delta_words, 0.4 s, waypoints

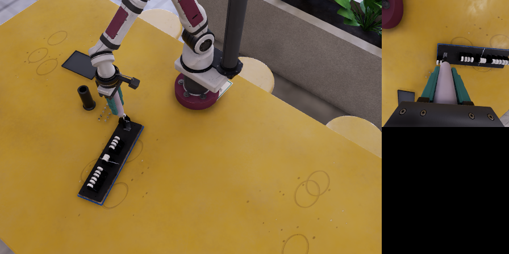R -234 965 662, 1 100 1, -37 1 -93, 29. Camera 1875, 0 85 52, 100 0 0

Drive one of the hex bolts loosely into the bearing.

R down 5 tipaway 0 close 29
